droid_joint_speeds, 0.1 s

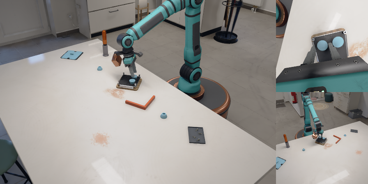R joints -17 2 112 10 75 43, 581 200 829, -20 12 -97, 50 87 0, 44. Base. Camera 948 1628 1691, -22 -79 -57, -96 27 0

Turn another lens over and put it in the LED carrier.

[0.10, -0.05, -0.10, -0.37, -0.18, 0.23, 0.49, 0.000, 0.000, 0.00]
